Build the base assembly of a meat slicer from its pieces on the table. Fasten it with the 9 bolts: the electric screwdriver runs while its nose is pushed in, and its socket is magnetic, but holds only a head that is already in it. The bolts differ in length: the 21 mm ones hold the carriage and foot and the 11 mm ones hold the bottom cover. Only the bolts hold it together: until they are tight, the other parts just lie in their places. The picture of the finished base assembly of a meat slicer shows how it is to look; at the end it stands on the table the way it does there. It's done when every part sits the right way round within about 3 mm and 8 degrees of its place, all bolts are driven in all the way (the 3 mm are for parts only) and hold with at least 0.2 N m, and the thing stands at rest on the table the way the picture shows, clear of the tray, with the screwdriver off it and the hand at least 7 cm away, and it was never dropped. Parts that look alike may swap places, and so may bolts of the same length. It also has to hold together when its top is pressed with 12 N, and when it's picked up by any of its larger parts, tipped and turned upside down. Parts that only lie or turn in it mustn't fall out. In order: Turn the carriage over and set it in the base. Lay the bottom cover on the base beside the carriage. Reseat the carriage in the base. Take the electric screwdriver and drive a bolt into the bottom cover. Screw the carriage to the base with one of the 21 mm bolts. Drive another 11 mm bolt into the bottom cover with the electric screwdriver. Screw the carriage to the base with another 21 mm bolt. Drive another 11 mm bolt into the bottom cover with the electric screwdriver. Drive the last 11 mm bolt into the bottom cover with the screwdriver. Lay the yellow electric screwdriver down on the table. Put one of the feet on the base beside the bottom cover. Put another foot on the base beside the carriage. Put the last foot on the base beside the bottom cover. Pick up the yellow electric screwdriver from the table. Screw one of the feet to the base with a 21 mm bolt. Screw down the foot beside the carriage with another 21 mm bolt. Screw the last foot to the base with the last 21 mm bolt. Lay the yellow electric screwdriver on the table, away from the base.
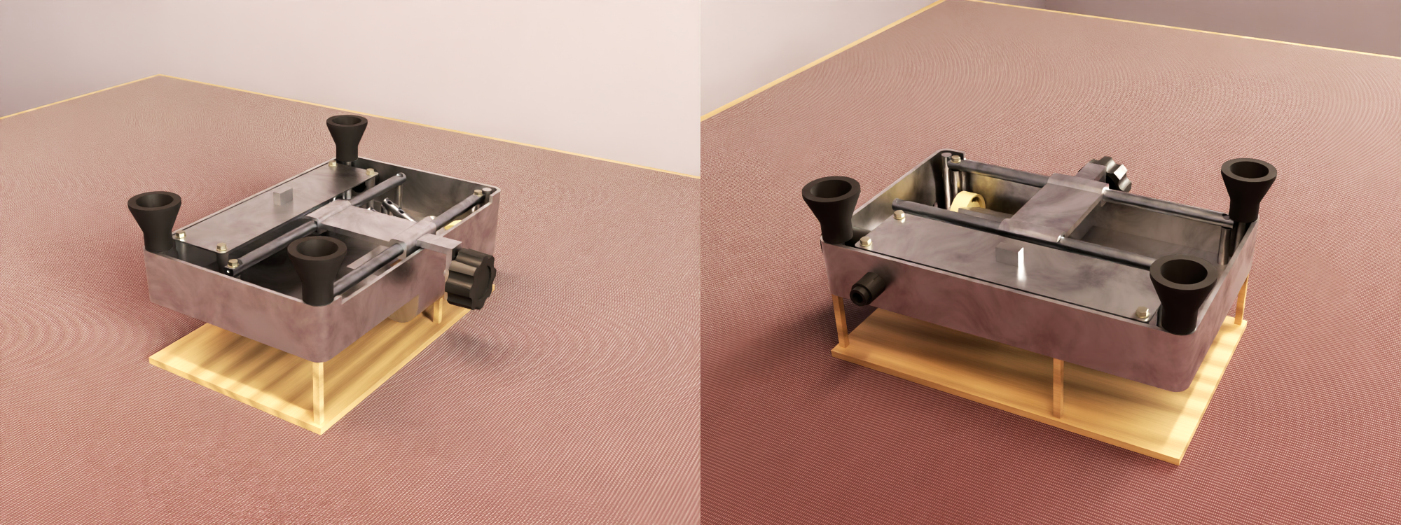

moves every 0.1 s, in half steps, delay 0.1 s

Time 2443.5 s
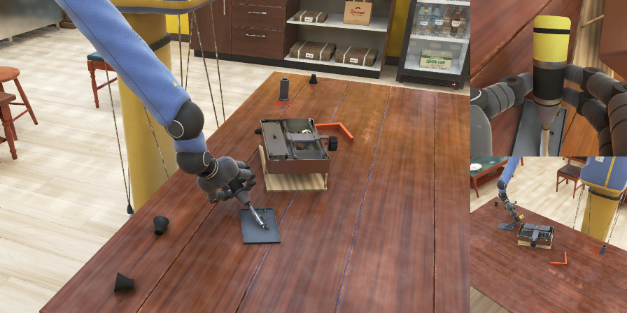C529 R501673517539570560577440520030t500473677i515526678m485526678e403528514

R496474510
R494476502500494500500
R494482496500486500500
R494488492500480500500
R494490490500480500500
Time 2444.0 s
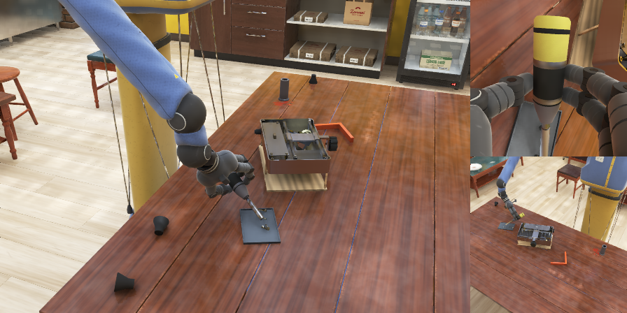C529 R500669517535570562576440525030t500473677i515526678m485526678e402526513

R494490492500482500500
R494490496500486500500
R496492502500490500500
hold
hold
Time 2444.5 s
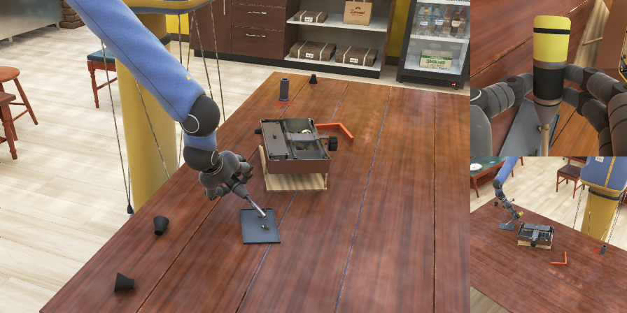C529 R499668516527570566572439535030t500473677i515526678m485526678e408529513

R498496502500500502500
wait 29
Rm500485495
hold
hold
hold
hold
hold
hold
Ri500484495
hold
hold
hold
hold
hold
hold
hold
hold
hold
hold
hold
hold
hold
hold
hold
R498492502
R498476498498496500500
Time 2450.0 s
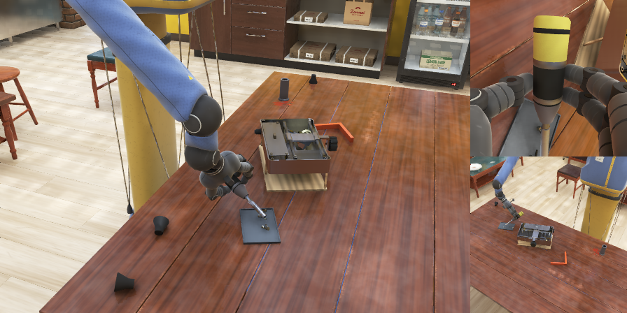C529 R499668516527570566572440535030t500473677i515526678m485526678e409529513

R498456494494492502500
R496432490490486504500
R492416488488482504500
R490406484488478506500
R490406484486476508500
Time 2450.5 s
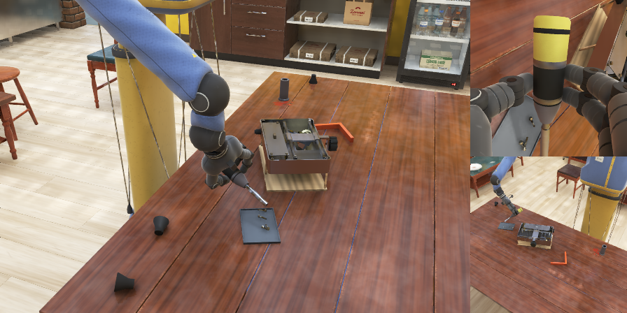C529 R498656513519575563570444545030t500473677i515526678m485526678e407522512

R492418484484474508500
R492432480484472508500
R494448482484472508500
R496460484486474508500e538500494
R496470486486478508500e538494494
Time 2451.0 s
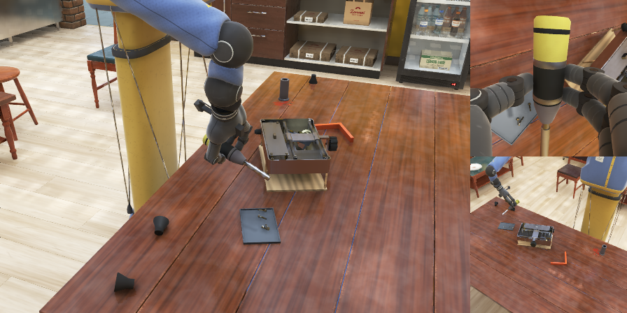C529 R495637507501585553560457568030t500473677i515526678m485526678e408516511

R498478488488482506500e536490494
R498486492490484506500e534488494
R498490494492486504500e532488494
R498486492492486504500e530482494
R498488490490486504500e532480494
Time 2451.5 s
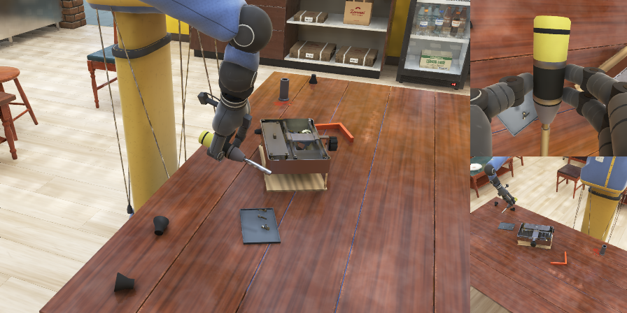C529 R494634503489589544550466580030t500473677i515526678m485526678e414513509

R496496486486480506500e538482494
R496496482482474508500
R492510482480472508500e544492496
R492520482480470508500e546490496
R492536482480470508500e552490496
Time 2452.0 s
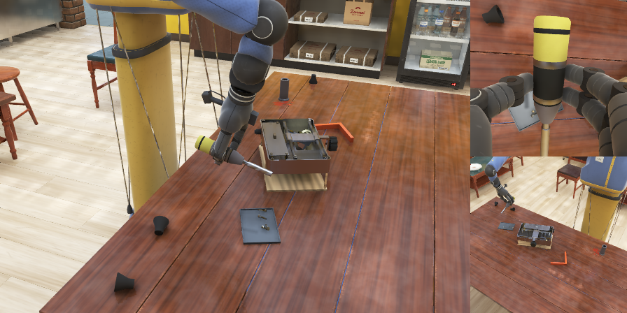C529 R492635498477593529534480592030t500473676i515526678m485526678e421508508

R494550482480472508500
R494558482482474508500
R492572486482474506500e554522502
R492576488484478504500
R492574492486482504500
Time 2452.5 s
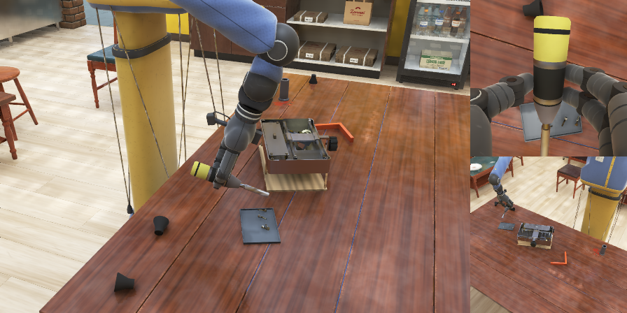C529 R490650492465594506510497599030t500473676i515526678m485526678e433509508

R494566494488484504500i500484494
R498552494490486502500
R500540494492490500500
R498528496494494500500m500484495
R498512498496496500500
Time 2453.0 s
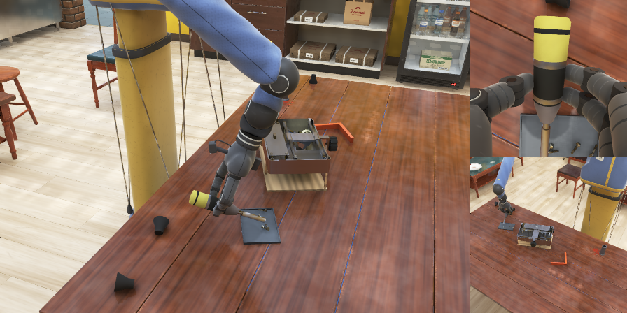C529 R489668488462592493497506600030t500473676i515526678m485526678e442516509

R498500502
hold
hold
hold
hold
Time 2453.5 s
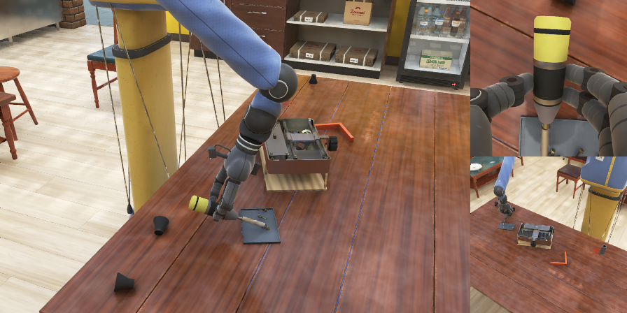C529 R489670488462592491495508600030t500473676i515526678m485526678e443517509

hold
hold
hold
Rt500522492
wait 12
R500500504
R500506504
R500508502
R502506502
R504502504
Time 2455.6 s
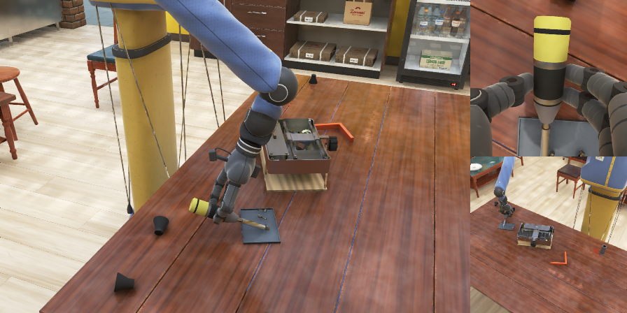C529 R489672488462592491495508600030t500473676i515526678m485526678e444518509

R504498504
R506496504
R506496504500500502500
R506494504
R506494504
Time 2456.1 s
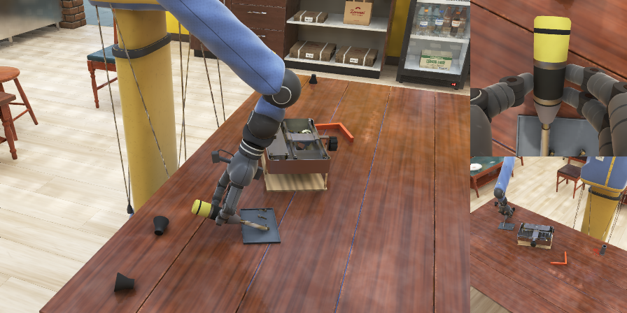C529 R491673488461592491495508600030t500473676i515526678m485526678e447519510

R506494504
R506494504
R506494502
R506494502
R504494504
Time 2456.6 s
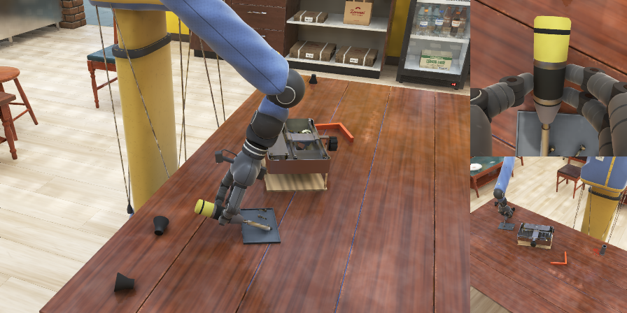C529 R493673488461592491495508600030t500473676i515526678m485526678e448520510

R500492504
R496488504
R492486504500502498500
R492488504504506498500
R494490508508512498500
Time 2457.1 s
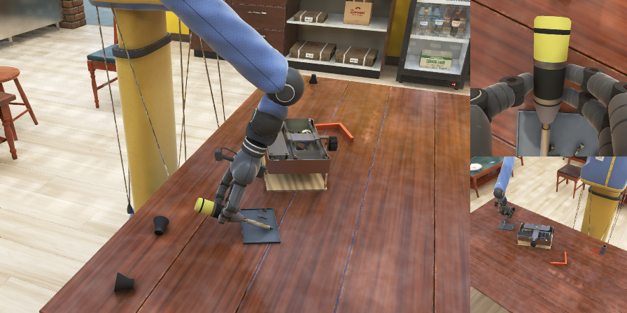C529 R492672488462592492496507600030t500473676i515526678m485526678e447519510

R496492512510518498500
R494494514512522498500
R492492516514524496500
R492490518514526496500
R490488518514526496500
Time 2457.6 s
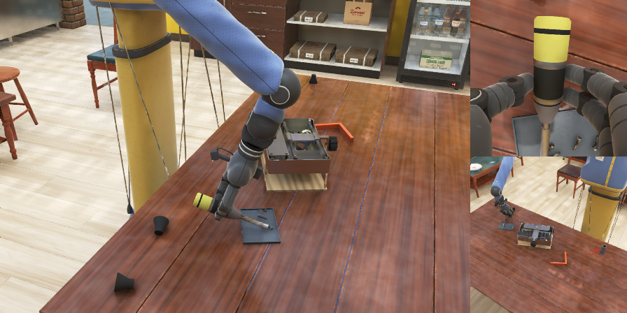C529 R491671492464593509515496599030t500473676i515526678m485526678e444519510

R492488518516526496500
R492490516516528496500
R492490516516528496500
R492490518516526496500
R488490518514526496500
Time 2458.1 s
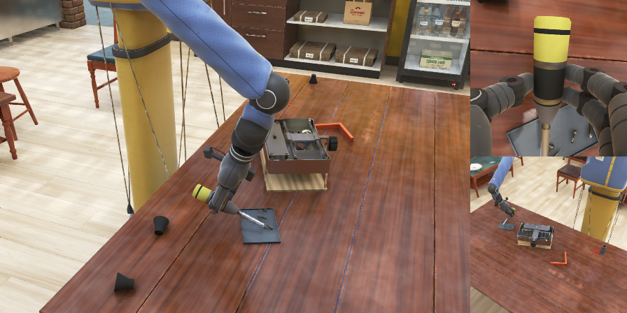C529 R490670497472591530538482591030t500473676i515526678m485526678e439520509

R488488516514526496500
R488488514514522496500
R492490514512520498500
R494492512508516498500
R496494510506512498500e502504500
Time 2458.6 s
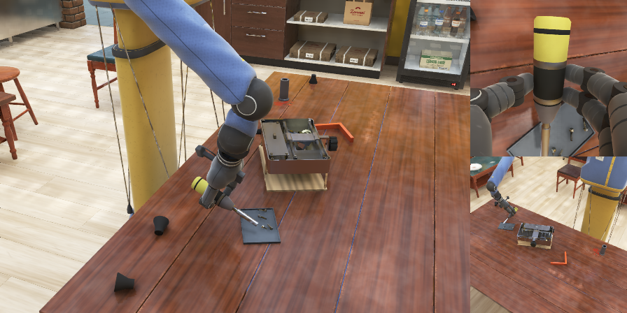C529 R488668501483587545556471578030t500473676i515526678m485526678e433521509

R496494508506510498500
hold
hold
hold
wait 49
R508496510504500496500
